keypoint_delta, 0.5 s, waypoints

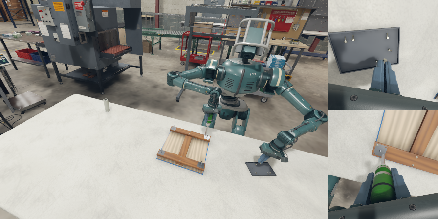R 331 658 850, 0 100 -1, -99 0 -17, 31. L 610 768 614, -24 97 5, -94 -24 24, 2. Base. Camera 1595, 2 56 82, 100 -4 0

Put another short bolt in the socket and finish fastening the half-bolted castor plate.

R500504500470500495531500505 L493488521440464525420470513 B500500500
